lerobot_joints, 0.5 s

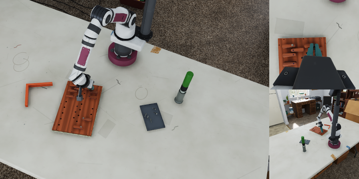R joints 7 47 97 -22 73 145, 315 -49 43, -45 3 -89, -12 99 9, 6. Camera 1062 356 1255, -56 -13 -82, -37 92 11
{"j1.pos": 7.4, "j2.pos": 47.4, "j3.pos": 97.1, "j4.pos": -22.4, "j5.pos": 73.3, "j6.pos": 145.4, "grip.pos": 8}

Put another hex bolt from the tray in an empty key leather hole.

{"j1.pos": 7.4, "j2.pos": 47.7, "j3.pos": 97.2, "j4.pos": -22.3, "j5.pos": 72.8, "j6.pos": 145.6, "grip.pos": 25}
